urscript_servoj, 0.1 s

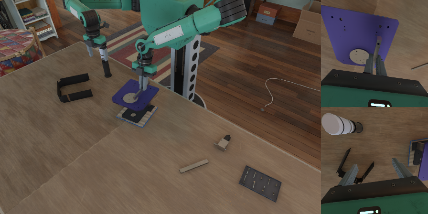R joints 97 36 -87 111 -83 94 -119, 524 -119 221, 2 1 -100, -24 97 0, 93. L joints -48 141 44 123 93 -59 87, 523 216 181, 24 7 -97, -22 98 1, 8. Torso joints 559. Base. Camera 1096 850 883, -53 -48 -70, -66 75 -2
servoj([1.6886, 0.6348, -1.5188, 1.9355, -1.4537, 1.6370, -2.0778]) # right
rq_move(40) # right
servoj([-0.8440, 2.4529, 0.7623, 2.1514, 1.6185, -1.0362, 1.5129]) # left
rq_move(236) # left
set_torso([0.559])
set_base([0.000, 0.000, 0.0000])

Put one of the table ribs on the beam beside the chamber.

servoj([1.6892, 0.6788, -1.5145, 1.9587, -1.4506, 1.6475, -2.0991]) # right
servoj([-0.8697, 2.4670, 0.7549, 2.1545, 1.5870, -1.0124, 1.5541]) # left
rq_move(255) # left
set_base([0.000, 0.000, -0.0003])
